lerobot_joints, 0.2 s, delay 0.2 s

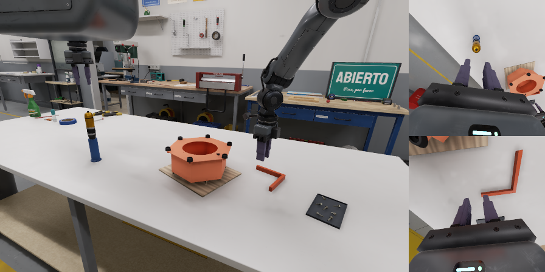R joints 54 81 -97 104 -49 -14 -136, 299 -479 902, 0 -1 -100, 90 -44 0, 30. L joints 100 65 -103 134 -84 0 10, 343 290 1131, 0 -1 -100, 53 -85 0, 31. Torso joints 582. Base. Camera -433 -428 1221, 92 21 -33, 23 -97 2
{"right_j1.pos": 53.9, "right_j2.pos": 81.2, "right_j3.pos": -96.6, "right_j4.pos": 103.7, "right_j5.pos": -49.4, "right_j6.pos": -14.5, "right_j7.pos": -136.4, "right_grip.pos": 32, "left_j1.pos": 99.9, "left_j2.pos": 65.2, "left_j3.pos": -103.0, "left_j4.pos": 133.8, "left_j5.pos": -84.2, "left_j6.pos": 0.4, "left_j7.pos": 10.5, "left_grip.pos": 33, "t1.pos": 581.8, "forward.pos": 0.0, "left.pos": 0.0, "turn_left.pos": 0.0}

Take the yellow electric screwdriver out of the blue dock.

{"right_j1.pos": 48.2, "right_j2.pos": 81.3, "right_j3.pos": -90.4, "right_j4.pos": 103.6, "right_j5.pos": -49.9, "right_j6.pos": -14.9, "right_j7.pos": -137.1, "right_grip.pos": 32, "left_j1.pos": 98.0, "left_j2.pos": 65.4, "left_j3.pos": -101.0, "left_j4.pos": 133.8, "left_j5.pos": -85.0, "left_j6.pos": -0.1, "left_j7.pos": 10.5, "left_grip.pos": 33, "t1.pos": 534.2, "forward.pos": 0.0, "left.pos": 0.0, "turn_left.pos": 0.0}
